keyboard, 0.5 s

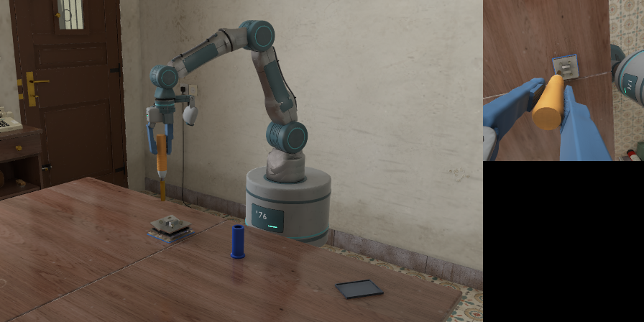R -248 438 1703, 0 100 0, 92 0 40, 32. Base. Camera 1505, 0 27 96, 100 -1 0

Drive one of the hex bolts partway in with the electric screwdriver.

> a22 f38 w13 x32
